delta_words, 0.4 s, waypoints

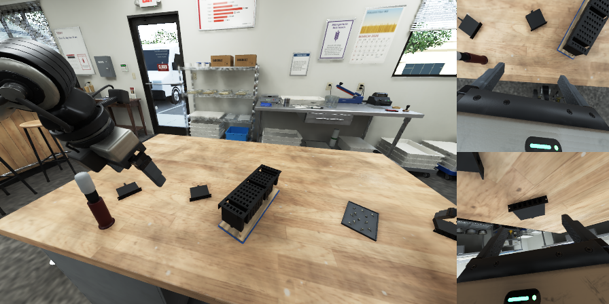R 717 403 300, 47 72 51, -73 -1 69, 110. L -197 190 274, 10 91 41, 93 6 -36, 108. Base. Camera 478, 0 45 89, 100 0 0

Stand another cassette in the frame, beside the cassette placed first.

R right 11 down 10 away 5 tipaway 0 L left 1 tipaway 0 B500500500
